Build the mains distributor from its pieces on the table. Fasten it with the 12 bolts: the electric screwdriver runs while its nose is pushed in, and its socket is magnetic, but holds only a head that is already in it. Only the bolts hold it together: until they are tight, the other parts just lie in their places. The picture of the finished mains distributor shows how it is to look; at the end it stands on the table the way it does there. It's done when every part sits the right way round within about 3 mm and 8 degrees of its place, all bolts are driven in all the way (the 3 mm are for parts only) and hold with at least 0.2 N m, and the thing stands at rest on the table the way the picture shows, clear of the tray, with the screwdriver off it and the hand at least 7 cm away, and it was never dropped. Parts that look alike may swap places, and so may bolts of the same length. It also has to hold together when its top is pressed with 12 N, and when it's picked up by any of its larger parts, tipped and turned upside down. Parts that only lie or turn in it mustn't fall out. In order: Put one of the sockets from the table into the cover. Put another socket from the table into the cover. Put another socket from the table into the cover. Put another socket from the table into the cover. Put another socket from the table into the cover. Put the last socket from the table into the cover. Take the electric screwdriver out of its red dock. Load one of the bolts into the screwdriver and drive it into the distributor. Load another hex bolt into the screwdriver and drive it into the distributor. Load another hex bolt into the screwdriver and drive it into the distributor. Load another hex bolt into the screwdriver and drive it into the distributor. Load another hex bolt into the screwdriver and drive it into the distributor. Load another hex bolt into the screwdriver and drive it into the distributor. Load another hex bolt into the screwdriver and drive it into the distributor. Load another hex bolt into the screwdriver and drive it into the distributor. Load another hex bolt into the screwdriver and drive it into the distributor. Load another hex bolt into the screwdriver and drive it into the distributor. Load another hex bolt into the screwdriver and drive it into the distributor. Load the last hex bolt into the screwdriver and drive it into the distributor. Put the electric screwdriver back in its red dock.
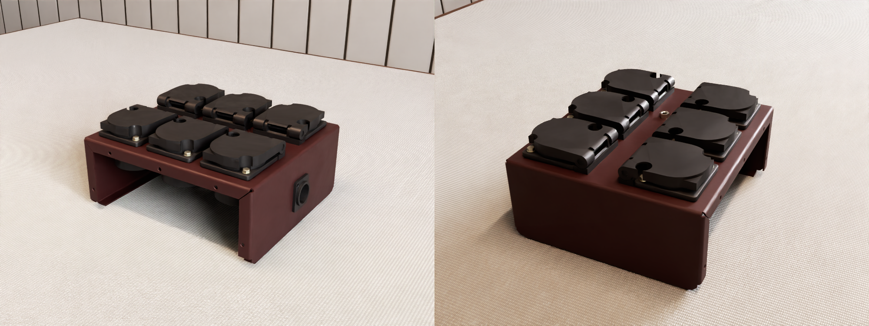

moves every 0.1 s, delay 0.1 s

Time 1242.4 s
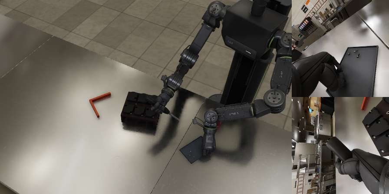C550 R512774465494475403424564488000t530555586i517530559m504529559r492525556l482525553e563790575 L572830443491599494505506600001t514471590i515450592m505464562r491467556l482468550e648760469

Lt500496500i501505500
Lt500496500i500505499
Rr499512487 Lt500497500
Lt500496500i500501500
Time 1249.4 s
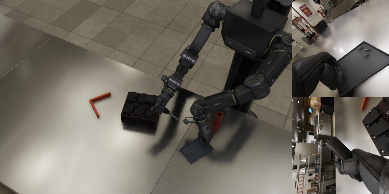C550 R512774465494475403424565488000t531555586i517530559m505528559r493525556l482525553e563790575 L572827454493600495440500580000t514467590i516456592m506463557r491465550l482466546e626743478

hold
Lt500499499i500501499
Lt500499500i500501500
Rl500510484 Lt500501500i500499500
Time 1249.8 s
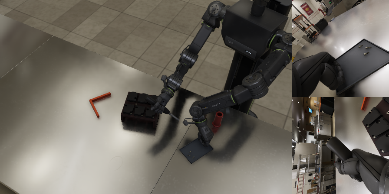C550 R512774465494475403424565488000t531555585i516530559m505528559r493525556l482525553e562790576 L572829454493600495438500579000t514467590i516456592m506463557r491465550l482466546e624744480

Rt498504498 Lt500502500i500498500
Lt500503500i500497500
Lt500505500i499494500m500500502r500500502l500500501
Lm500501504
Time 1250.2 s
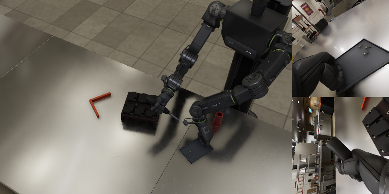C550 R512774465494475403424565488000t530555586i516530559m505528559r493525556l482525553e562790576 L572829454493600495438500579000t514468590i516454592m506463557r491465550l482466546e624744480

Rl499510484 Lr500500503l500500501
Lm500500502l500500501
Rt498504497 Lm500500502l500500501
Lr500501502l501501503
hold
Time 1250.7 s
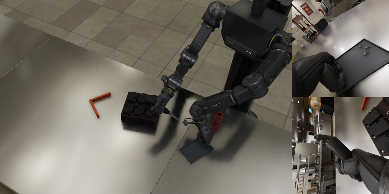C550 R512774465494475403424565488000t530555585i516530559m505528559r493525556l482525553e562790576 L572829454493600495438500579003t514472590i515449592m506464562r491465554l481466547e624744480

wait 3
Rr498512487
hold
hold
Rt498503498
hold
Rt498503499
hold
Rr499512487
hold
L501498500
L501492500500501500500
L501487500501504500500
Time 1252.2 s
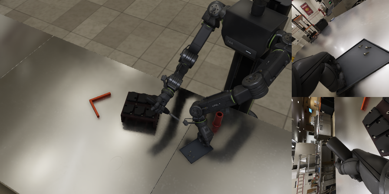C550 R512774465494475403424565488000t530555586i516530559m505528559r493525556l482525553e562790576 L572829454493600495438500579003t514472590i515449592m506464562r491466555l482467550e624744480

L501487500503510500500
L500491499505515500500
L500495499507520500500
Rt498504497 L500496498508522500500
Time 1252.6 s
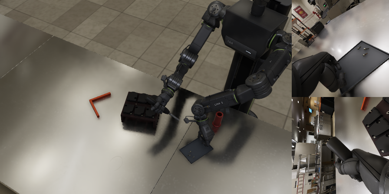C550 R512774465494475403424564488000t530555586i516530559m505528559r493525556l482525553e562790576 L572826454493600500448497585003t514472590i515449592m506464562r491466555l482467550e627741477

L500496498508524500500
L500496498508524499500
L500496499508524499500
L500496499508524500500e513493491
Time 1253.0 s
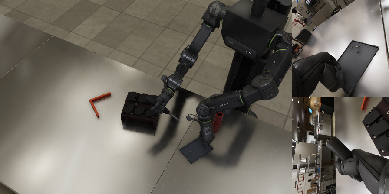C550 R512774465494475403424564488000t530555585i516530559m505528559r493525556l482525553e562790576 L572825454495599511473489596003t514472590i515449592m506464562r491466555l482467550e632738473

L500496500507524501500
L500497499506524501500e518503490
L499497500506524501500
L500498499505525501500
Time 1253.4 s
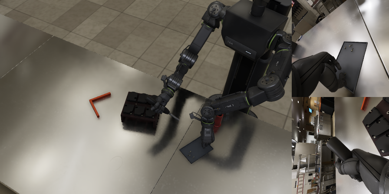C550 R512773465494475403424564488000t530555585i516530559m505528559r493525556l482525553e562790576 L572824453499598519500481598003t514472590i515449592m506464562r491466555l482467550e637736470

Rt499503499 L500499499504525501500
L500498499503525502500
L500499500503525503500
L500499500502525503500
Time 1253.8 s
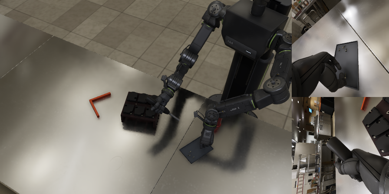C550 R512774465494475403424565488000t530555586i516530559m505528559r493525556l482525553e562790576 L571824453504597524528476593003t514472590i515449592m506464562r491466555l482467550e642737467

L500499500501525504500
L500499500501524504500e509501496
L500500501501524504500
L500500501500525504500
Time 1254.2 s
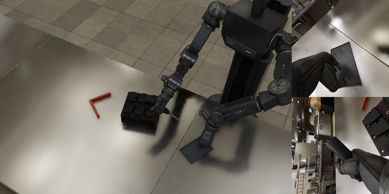C550 R512774465494475403424564488000t530554586i516530559m505528559r493525556l482525553e562790576 L571824453507597524555476580003t514472590i515449592m506464562r491466555l482467550e647738465

Rt498504497 L499500501500525505500
L500500501500525505500
L500501500500524505500
L501501500500525505500
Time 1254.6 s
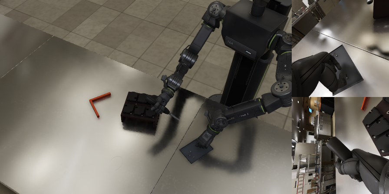C550 R512774465494475403424564488000t530555585i516530559m505528559r493525556l482525553e562790576 L571824453509597521576480561003t514472590i515449592m506464562r491466555l482467550e650739464

L501501500500525505500
L501500501500525505500
L500500501500525505500
L500500501500525505500
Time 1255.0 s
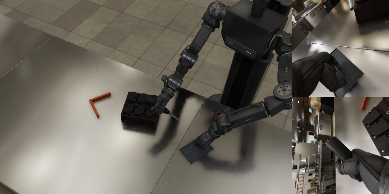C550 R512774465494475403424564488000t530555585i516530559m505528559r493525556l482525553e562790576 L571825452509598519592484537003t514472590i515449592m506464562r491466555l482467550e654742463

L500500501500525505500
L500501501500525504500
L500501501500525504500
L500501501500525505500t500499500i500501500e493517506
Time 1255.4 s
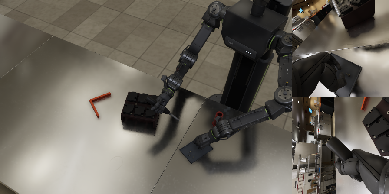C550 R512774465494475403424564488000t530555585i516530559m505528559r493525556l482525553e562790576 L571825452510598516599489509003t514472590i515449592m506464562r491466555l482467550e655748464

L500500501500525505500
Rt499504498 L501500501500525505500
L501500501499525505500
L500500502500525505500
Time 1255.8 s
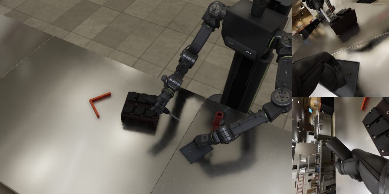C550 R512774465494475403424564488000t530555585i516530559m505528559r493525556l482525553e562790576 L571825452509599514598494480002t514471590i515450592m506464562r491466555l482467550e653754465

L500500501500523504500
L500500501500521504500
L501501501499516503500
L501500502499512502500
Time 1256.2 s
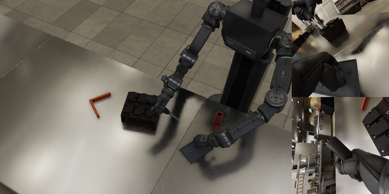C550 R512774465494475403424565488000t530555585i516530559m505528559r493525556l482525553e562790576 L570826451507599512590499456002t514471590i515450592m506464562r491466555l482467550e648758469

L500499502
Rt498504498l499509484
hold
L501499501500500500500
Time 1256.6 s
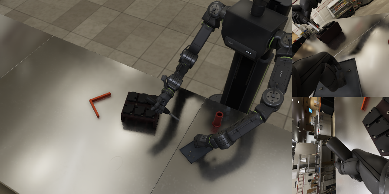C550 R512774465494475403424564488000t530555586i516530559m505528559r493525556l482525553e562790576 L570826451506599511586500449002t514471590i515450592m506464562r491466555l482467550e645758470

hold
hold
hold
Rl499510484
hold
hold
L501498502
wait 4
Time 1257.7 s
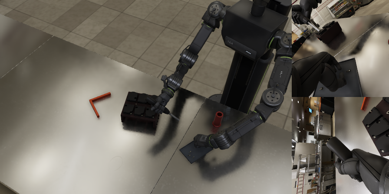C550 R512774465494475403424564488000t530555586i516530559m505528559r493525556l482525553e562790576 L570826451506599511586500449002t514471590i515450592m506464562r491466555l482467550e645758470

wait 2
Ri502508488 L501499502
L503500504500502500500
Rl500510483 L506501507500504500500t500499500i500501500
L507502508500506500500t500498499i500502499m500500499
L507503508500506500500t501498499i501503499m500500498r500500498l500500498
L505506506t500500501i500500501m499500500r500500501l500500501
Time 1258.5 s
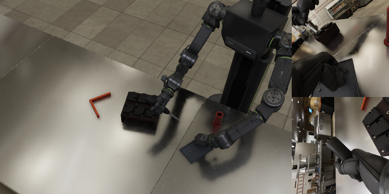C550 R512774465494475403424564488000t530555586i517530560m505528559r493525556l482525553e562790576 L571827453507599511583500445000t514470590i515451591m506464562r491466555l482467550e646759470

L503508505500502500500t500501501i500499501r500500501l500500501
Ri501507487l499510484 L502507503r500500501
L501504502
L501502501
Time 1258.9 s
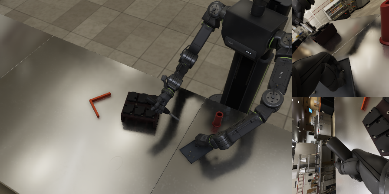C550 R512774465494475403424564488000t530555586i517530559m505528559r493525556l482525553e562790576 L572829454507599511582500443001t514471591i515451592m505464562r491466556l482467550e645760471

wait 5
Li499500500
hold
hold
hold
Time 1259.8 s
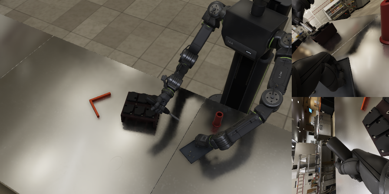C550 R512774465494475403424564488000t530555586i517530559m505528559r493525556l482525553e562790576 L572830454507599511582500443001t515471590i515451592m505464562r491466556l482467550e645761471

hold
L502500502t500500501
Lt500499500i500501500
Lt500495500i501505500
hold
L501500502i500505500
